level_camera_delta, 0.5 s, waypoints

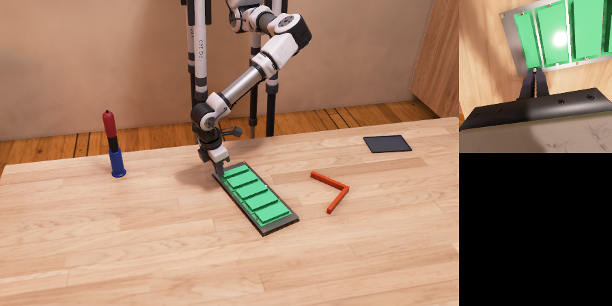R -29 847 1057, 18 98 12, 50 2 -87, 6. Base. Camera 894, 0 59 81, 100 0 0

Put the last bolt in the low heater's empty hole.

R497513500500500500494 B500500500
